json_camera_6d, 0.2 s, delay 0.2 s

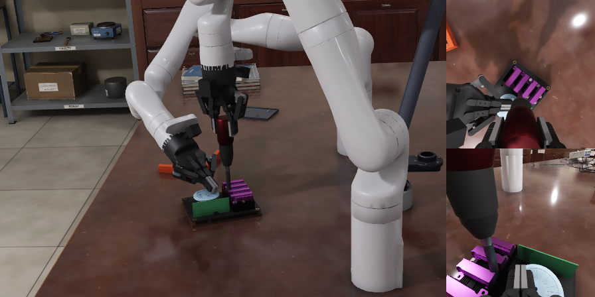R -31 81 1721, 57 66 -50, -79 26 -55, 0. L 3 -54 1666, 10 92 39, 78 17 -60, 37. Camera 1524, -7 -93 -36
{"right": {"position": [-0.031, 0.081, 1.721], "rotation": [0.233, -0.706, -0.669, -0.791, 0.263, -0.553], "gripper": 0.000}, "left": {"position": [0.003, -0.054, 1.666], "rotation": [0.620, -0.361, 0.697, 0.779, 0.171, -0.604], "gripper": 0.037}}

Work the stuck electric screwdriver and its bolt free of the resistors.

{"right": {"position": [-0.030, 0.101, 1.731], "rotation": [0.243, -0.678, -0.693, -0.794, 0.271, -0.544], "gripper": 0.000}, "left": {"position": [0.001, -0.069, 1.663], "rotation": [0.619, -0.366, 0.695, 0.779, 0.178, -0.601], "gripper": 0.028}}
